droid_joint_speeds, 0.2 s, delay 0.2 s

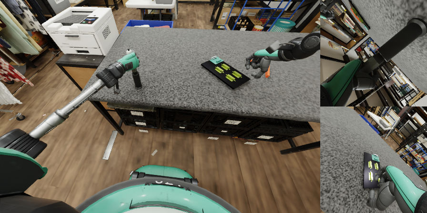R joints 60 65 -46 93 68 -63 12, 589 -354 163, -1 0 -100, 98 17 -1, 17, tips 17 25 107, 17 69 108, 7 44 74, -10 40 66, -22 39 60. L joints 31 44 -34 101 -4 -19 -39, 667 228 172, 94 34 -5, -33 94 10, 0, tips 34 -64 103, 20 -40 66, 5 -39 66, -10 -35 61, -23 -33 58. Torso joints 231. Base. Camera 137 8 509, 55 7 -83, 10 -99 -1

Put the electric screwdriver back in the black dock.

[0.00, -0.01, 0.00, -0.01, 0.00, 0.00, 0.00, 0.82, 0.000, 0.000, 0.000, 0.000, 0.000, 0.000, 0.000, 0.000, 0.000, 0.000, 0.000, 0.000, 0.000, 0.000, 0.000, 0.00, 0.00, 0.00, -0.01, 0.00, 0.01, 0.00, 0.59, -0.054, 0.230, 0.059, 0.009, -0.239, 0.173, -0.005, -0.207, 0.211, -0.017, -0.173, 0.243, -0.008, -0.066, 0.189, 0.000, 0.000, 0.000, 0.00]
